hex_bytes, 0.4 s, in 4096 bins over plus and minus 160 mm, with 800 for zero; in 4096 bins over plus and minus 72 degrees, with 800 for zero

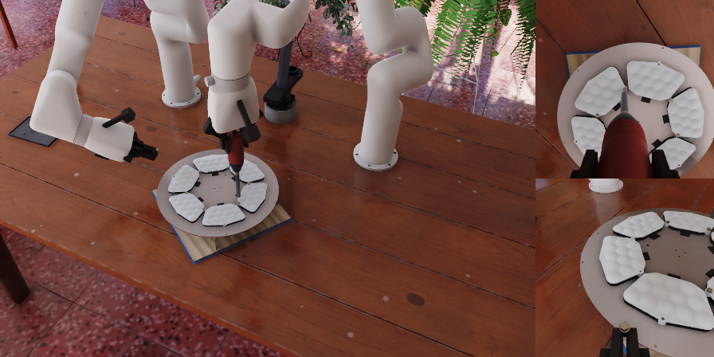R -313 896 1005, 87 49 6, 7 0 -100, 2. L -75 743 875, 0 100 0, -89 0 -45, 36. Camera 1015, 0 70 71, 100 0 0

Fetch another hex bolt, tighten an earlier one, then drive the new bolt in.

800800800800800800FFF80E8048A37FF80180FFFF
